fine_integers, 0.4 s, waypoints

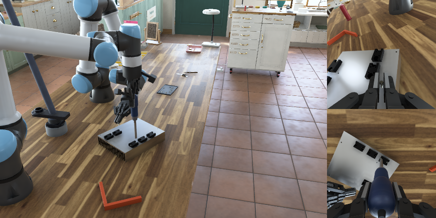R 439 -83 262, 0 -2 -100, 0 -100 2, 34. L 318 39 94, -14 -87 -47, -91 30 -28, 6. Camera 802 -1122 781, -20 87 -46, 97 22 0
43897,-8323,26228,31257,14,4,3381,31794,3911,9393,11589,-19175,10184,606

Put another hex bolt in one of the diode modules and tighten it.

43876,-8352,26324,31218,16,-34,2425,32978,13861,8988,8863,-23233,10493,372
